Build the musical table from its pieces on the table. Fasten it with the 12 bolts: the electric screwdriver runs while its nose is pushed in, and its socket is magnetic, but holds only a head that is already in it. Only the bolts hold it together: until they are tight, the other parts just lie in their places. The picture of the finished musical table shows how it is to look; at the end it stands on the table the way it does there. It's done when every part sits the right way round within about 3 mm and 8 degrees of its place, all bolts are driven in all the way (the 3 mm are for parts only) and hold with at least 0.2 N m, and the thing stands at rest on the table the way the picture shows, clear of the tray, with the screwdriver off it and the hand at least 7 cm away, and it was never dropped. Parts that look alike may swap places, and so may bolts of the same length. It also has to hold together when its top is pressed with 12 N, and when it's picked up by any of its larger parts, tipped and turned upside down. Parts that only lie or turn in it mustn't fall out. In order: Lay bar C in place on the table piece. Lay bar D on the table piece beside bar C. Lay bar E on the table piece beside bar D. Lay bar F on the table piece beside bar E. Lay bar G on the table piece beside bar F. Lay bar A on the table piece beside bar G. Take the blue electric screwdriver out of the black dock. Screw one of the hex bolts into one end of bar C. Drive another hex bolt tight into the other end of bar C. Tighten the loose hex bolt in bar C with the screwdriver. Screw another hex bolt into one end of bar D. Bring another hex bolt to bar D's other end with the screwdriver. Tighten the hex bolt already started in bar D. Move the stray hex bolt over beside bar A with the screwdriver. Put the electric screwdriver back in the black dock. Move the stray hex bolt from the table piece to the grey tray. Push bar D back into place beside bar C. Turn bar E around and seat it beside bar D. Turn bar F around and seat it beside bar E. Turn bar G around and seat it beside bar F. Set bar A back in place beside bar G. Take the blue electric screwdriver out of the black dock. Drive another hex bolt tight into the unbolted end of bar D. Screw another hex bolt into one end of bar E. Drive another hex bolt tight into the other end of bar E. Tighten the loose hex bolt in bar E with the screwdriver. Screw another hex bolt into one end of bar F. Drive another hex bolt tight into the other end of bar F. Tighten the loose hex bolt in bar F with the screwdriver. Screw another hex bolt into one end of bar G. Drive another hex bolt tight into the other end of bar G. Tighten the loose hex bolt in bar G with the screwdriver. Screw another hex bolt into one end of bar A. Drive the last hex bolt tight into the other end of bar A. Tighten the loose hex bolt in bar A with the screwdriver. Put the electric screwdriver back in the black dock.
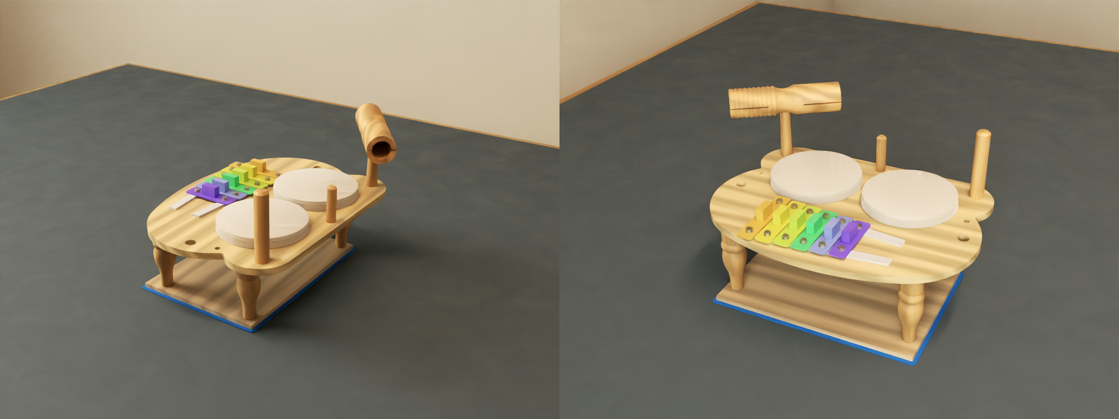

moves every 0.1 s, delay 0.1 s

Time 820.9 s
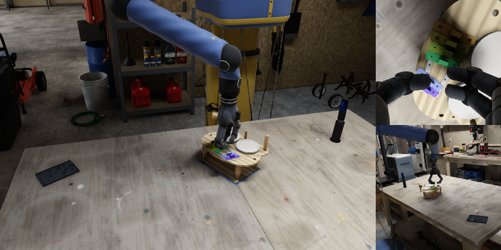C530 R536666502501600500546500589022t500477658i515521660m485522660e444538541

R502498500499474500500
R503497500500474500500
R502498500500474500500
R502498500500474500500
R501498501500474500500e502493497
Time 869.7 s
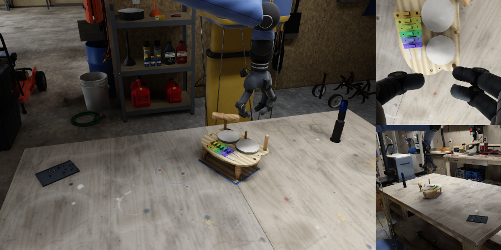C530 R563634505500600499584500554039t500468658i515530660m485530660e461514525

R544499523e543486482
R545499522
R547501522
R547501521e543508488
R548496520
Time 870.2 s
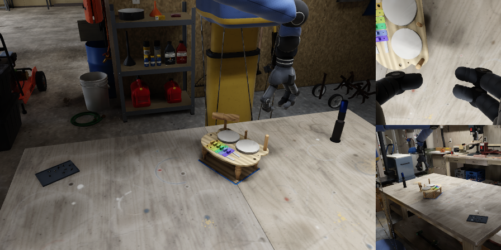C530 R588635517500600500584500554046t500465658i515534660m485534660e486510515

R548496524e549492490
R548496524e554485492
R548498522
R549499521e548504497
R547501523
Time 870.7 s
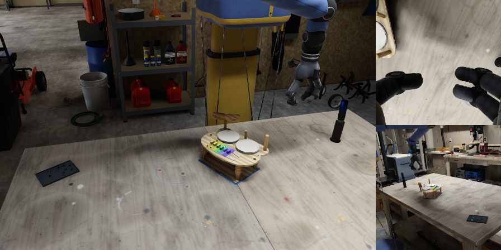C530 R615634528500600500584500554046t500465658i515534660m485534660e515506510

R547497524
R547495524
R547498525e550499505
R548498523e555484507
R548499522e553486510
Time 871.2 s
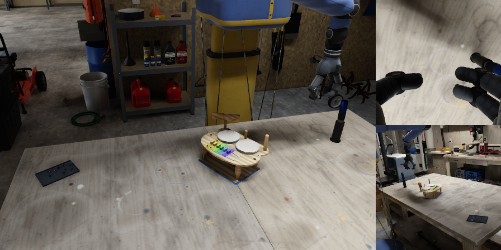C530 R640633541500600500584500554046t500465658i515534660m485534660e542508511

R546500522
R546499521
R545504522
R543501519e541506515
R538502519
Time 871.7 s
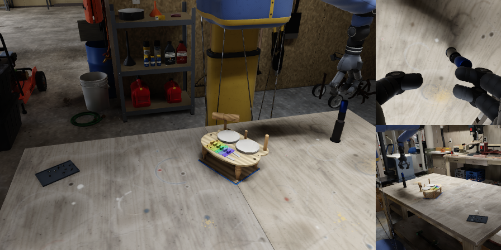C530 R666634552500600500584500554046t500465658i515534660m485534660e570507517

R528505516
R515510510
R506508503
hold
hold
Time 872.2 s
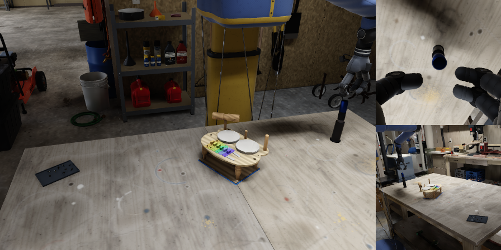C530 R676638557500600500584500554046t500465658i515534660m485534660e583511523

hold
hold
hold
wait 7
R500500502
R499505504
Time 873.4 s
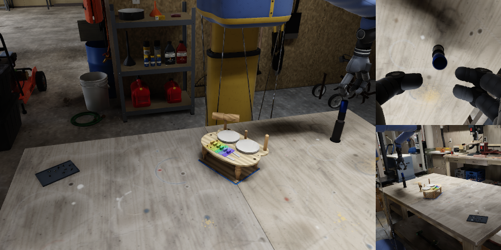C530 R676638557500600500584500554046t500465658i515534660m485534660e583511523

R497512506499500500500
R496521506497500499500
R496528506497500499500e503516503
R497532504497500499500
R499533503496500499500
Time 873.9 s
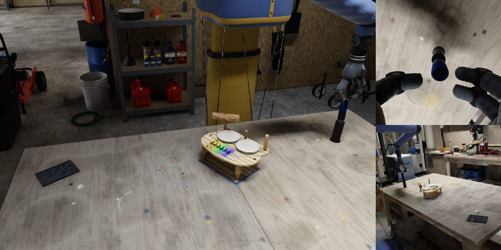C530 R675647559501600497584501554046t500465658i515534660m485534660e584517524

R499534501
R501533500
R501528499e503518505
R500521500
R500515500
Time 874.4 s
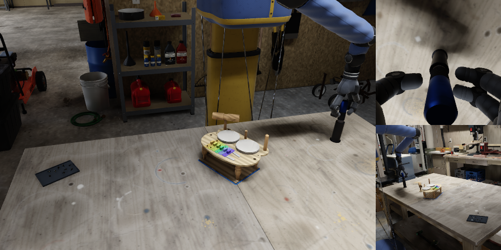C530 R675666559501600494584502554046t500465658i515534660m485534660e586528527

R500510500
R500506500
R500502501
hold
R500499501t500503500i500495500m500495500
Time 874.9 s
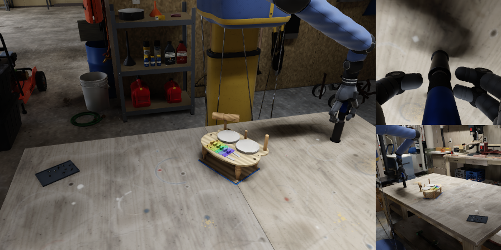C530 R675671558502600494584502554046t500465658i515534660m485534660e586532528

hold
Ri500495500m500495500
Rt500506500i500495500m500495500
Rt500505500i500495500m500495500
Ri500495500m500495500
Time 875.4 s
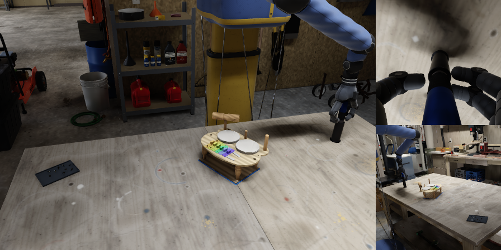C530 R675671558502600494584502554034t500471658i515527660m485527660e586532528

Rt500503500i500495500m500495500
Ri500495500m500495500
Rt500503500i500495500m500495500
Rt500504500i500495500m500495500
Rt500504500i500499500m500501500
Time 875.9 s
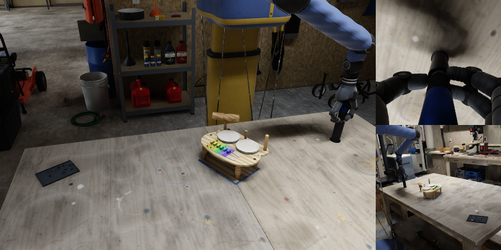C530 R675671558502600494584502554023t500475659i515520661m485521660e586532528

Rt500503498i500497498m500497498
Rt500509494i500491495m500491495
Rt500515491i500485492m500485492
Rt500516491i500485492m500485493
Rt500516492i500484493m500484493
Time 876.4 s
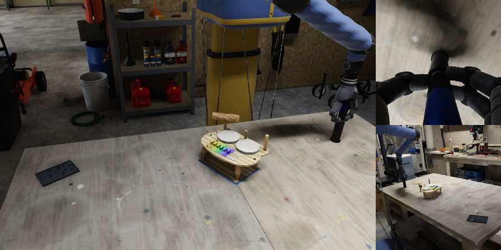C530 R675671558502600494584502554019t500478657i515519660m485519659e586532528

hold
Rm500484492
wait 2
R500496501499500500500i500484492
R500487501
R500476501
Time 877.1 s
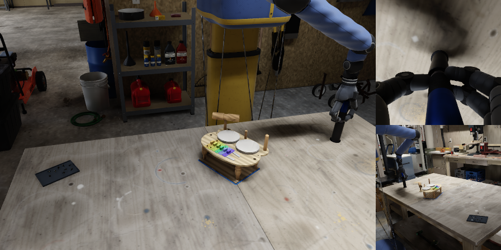C530 R675671558502600494584502554018t500478657i515518660m485519660e586532528

R499465500e497477494
R499458500
R499453500m500484491
R499451501e496469493
R500450500
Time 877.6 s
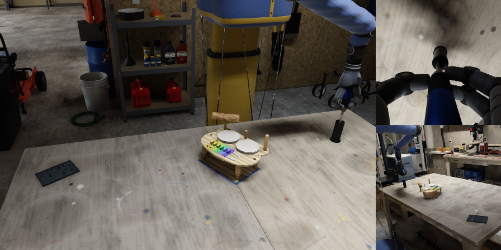C530 R674652558502600493584502554018t500478657i515518660m485519660e584520524

R501450501
R502450503e498467497
R502453503t500515493e501463499
R502459503e504456502
R503464502e504459503
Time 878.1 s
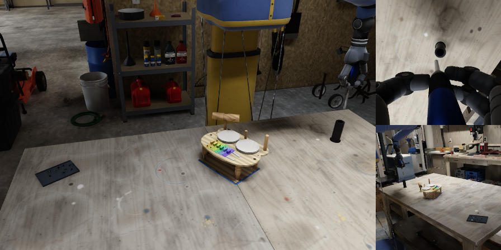C530 R674627558502600493584502554018t500478657i515518660m485519660e582501522

R500476502i500485491
R499482500
R499490499
hold
hold
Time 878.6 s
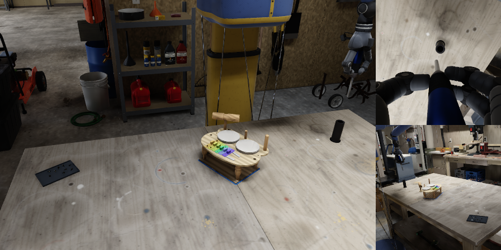C530 R674614558502600493584502554018t500478657i515518660m485519660e582488523

hold
hold
B500499498
B502493489
B505484475
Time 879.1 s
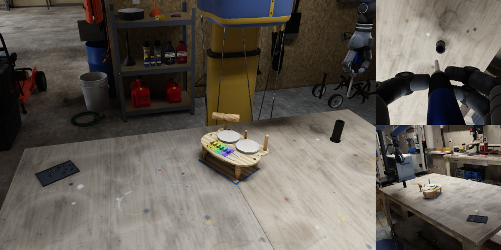C530 R674614558502600493584502554018t500478657i515518660m485519660e582488523

B507475461
Rm500483490 B509468449
B511461439
B512456432
B512453428
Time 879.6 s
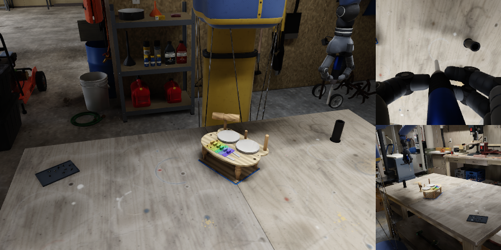C530 R640614537500600493592502539018t500478657i515518660m485519660e542488517

B511454429
Rt500515494 B511455430
B511460437
B509466447
Rt500515493 B508472457
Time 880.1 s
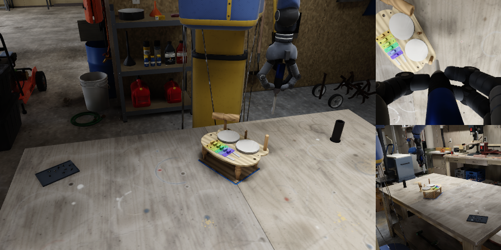C530 R577614516499600493599502515018t500478658i515518660m485519660e479488521

R504499501 B506482471
B502491486
hold
hold
hold
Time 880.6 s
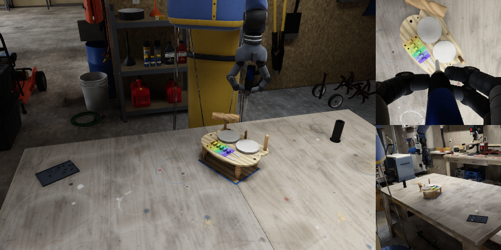C530 R555614512499600493600502505018t500478658i515518660m485519660e458489527

Ri500484491
hold
hold
hold
hold
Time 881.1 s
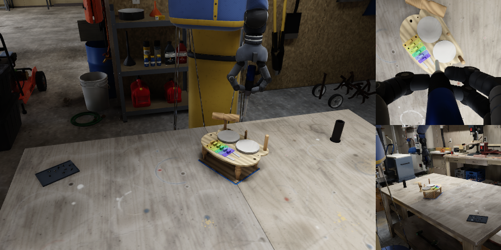C530 R554614512498600493600502505018t500478658i515518660m485519660e457489527

hold
Rt500515494
hold
R500498501
R499490499
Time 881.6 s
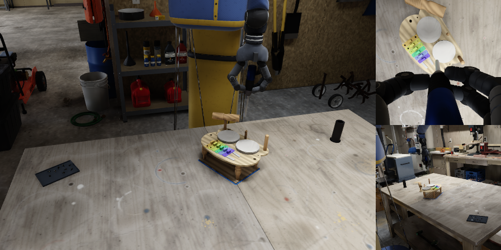C530 R555614512498600493600502505018t500478658i515518660m485519660e457488527

R497483496500502500500e497482502
R495493492500509499500e500481502
R493512488501517499500
R493520486501523498500e493520499
R492520487501526498500
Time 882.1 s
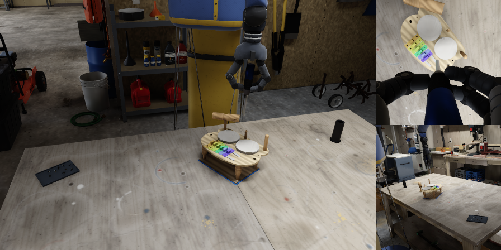C530 R553613509498600494600501492018t500478658i515518660m485519660e457484528

R493518490501526498500
R494517490501526498500
R494518491501526499500e493524500
R493518491501527499500
R494518490500527499500
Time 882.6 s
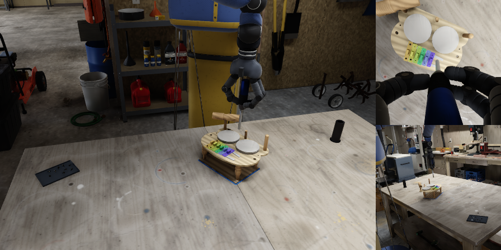C530 R548625502499600498583499445018t500478658i515518660m485519660e452498527

R494518488500526499500m500483489
R494520489501523499500e498523501
R494520490501520500500
R496519493500513500500
R499518498500506500500
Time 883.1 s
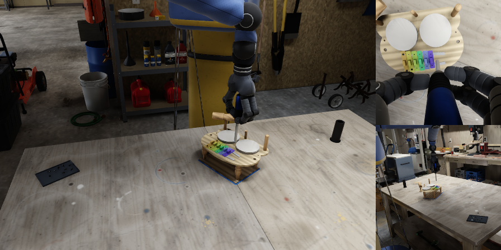C530 R544636495500600500549500413018t500478658i515518660m485519660e450510528

R500509499499502500500
hold
R500498501499500500500
hold
hold
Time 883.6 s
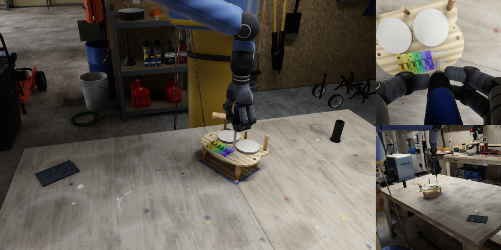C530 R544642495500600500544500410018t500478658i515518660m485519660e450515528

R501501501
hold
hold
hold
hold
hold
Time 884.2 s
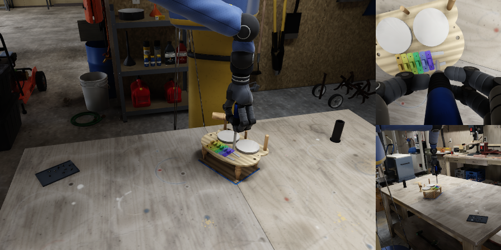C530 R544642495500600500544500410018t500478658i515518660m485519660e450515528

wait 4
R501499501
R501501500
R501503500
R501504500
R500504501i500484490
R500504501
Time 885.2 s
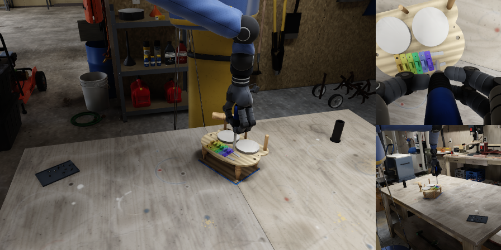C530 R544644494500600500544500410018t500478658i515518660m485519660e450517528

R500503501t500514494
R501503501
R501503501
R501503501
R500502500
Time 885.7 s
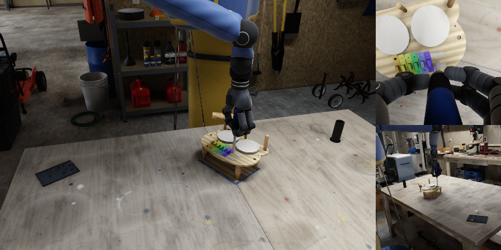C530 R543647494500600500544500410018t500478658i515518660m485519660e450519528

R500502500
R501502501
R501502501
hold
R501500501
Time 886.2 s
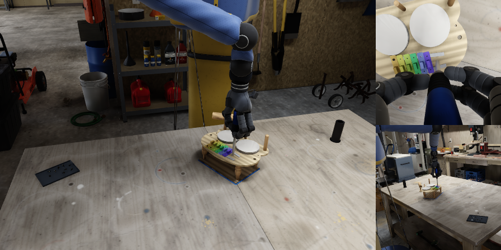C530 R543649494500600500544500410018t500478658i515518660m485519660e450520529

hold
R502499501
R502499501
R501500501
R500501501
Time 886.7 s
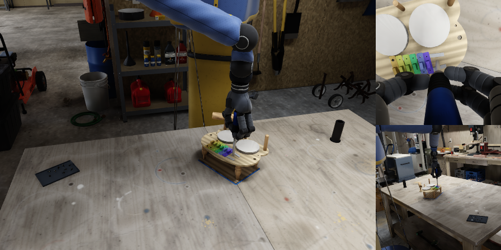C530 R544650494500600500544500410018t500478658i515518660m485519660e451521529

R501501501
R501501501m500482489
R501498501
Rt500514495
hold
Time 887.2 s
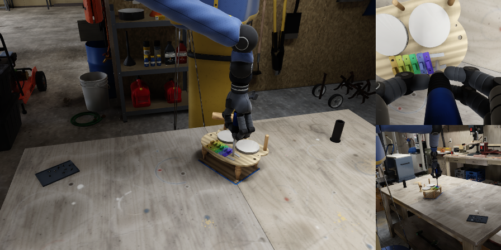C530 R543650494500600500544500410018t500478658i515517660m485519660e451521529

hold
hold
hold
Ri500485491m500483489
Rt500511497i500488493m500486491
Rt500507498i500490494m500488492
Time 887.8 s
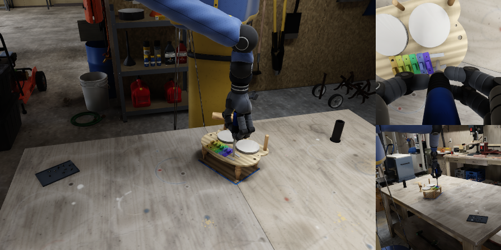C530 R544651494500600500544500410018t500477658i515517660m485519660e451521529

Rt500504499i500493496m500491494
Rt500503499i500495497m500493496
Rt500502499i500497497m500495497
Ri500498498m500497498
Rt500502499i500499499m500498499
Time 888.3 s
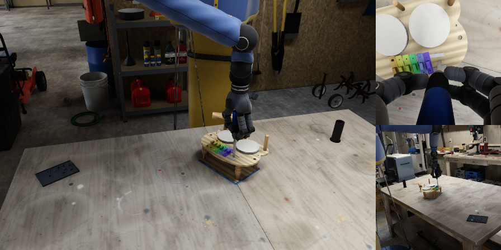C530 R543650494500600500544500410020t500475659i515517660m485518660e451521529

R501499501
R501501501i500499500
R500502501t500501500m500499500
R500502501
R501503501
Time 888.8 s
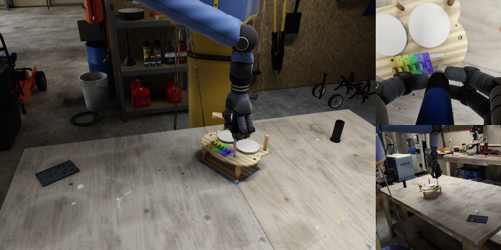C530 R543651494500600500544500410021t500475659i515518660m485519660e451521529

R502504501
Ri500499500
R501503501i500500501
R500503502
R500504502
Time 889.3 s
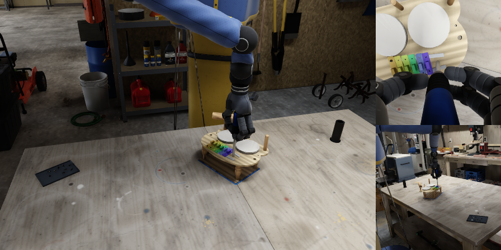C530 R544652494500600500544500410021t500475659i515518660m485519660e451522529

R501504501
R501502501
Ri500500499
hold
hold
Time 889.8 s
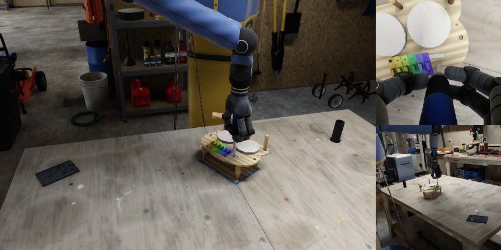C530 R543653494500600500544500410020t500475659i515518660m485518660e451523529

hold
Rt500502499i500499500
Rt500507496i500495498m500495498
Rt500513493i500490495m500490495
Rt500518490i500486493m500486493
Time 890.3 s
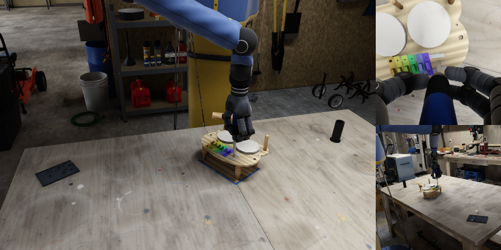C530 R543653494500600500544500410019t500476658i515518660m485518660e451523529

hold
Rt500518490i500486494m500486493
hold
hold
Rm500486493
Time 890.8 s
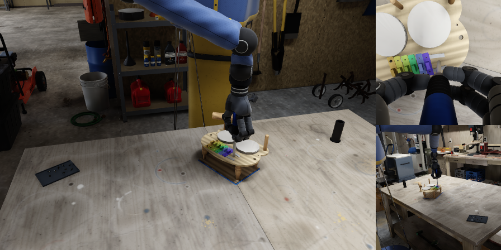C530 R543653494500600500544500410015t500478658i515515659m485517659e451523529

hold
hold
hold
hold
hold
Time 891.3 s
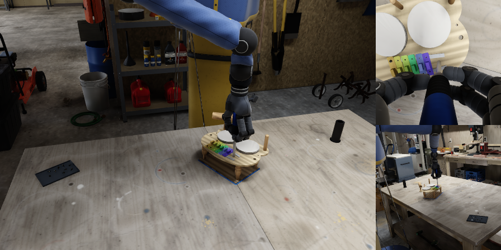C530 R543653494500600500544500410015t500478658i515515659m485517659e451523529

hold
hold
hold
hold
hold
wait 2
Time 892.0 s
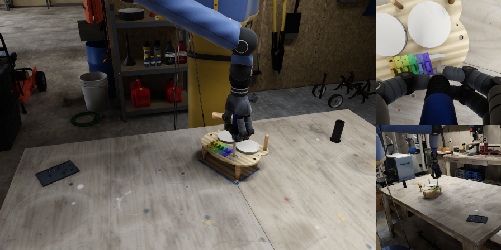C530 R543653494500600500544500410015t500478658i515515659m485517659e451523529

hold
hold
hold
hold
hold
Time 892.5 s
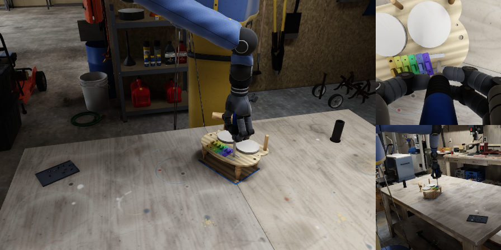C530 R543653494500600500544500410015t500478658i515515659m485517659e451523529

Ri500487494m500486494
hold
Rt500518489
Rm500486493
hold
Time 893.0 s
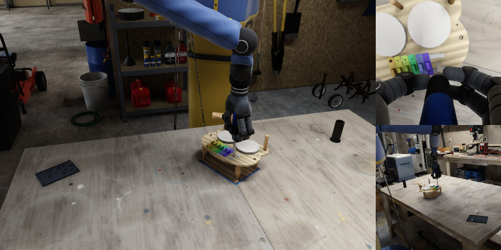C530 R543653494500600500544500410015t500478658i515515659m485516659e451523529

hold
hold
hold
hold
hold
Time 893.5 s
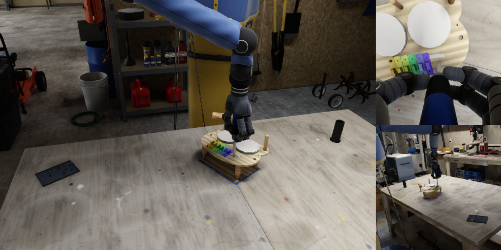C530 R543653494500600500544500410015t500478658i515515659m485516659e451523529

hold
hold
hold
hold
hold
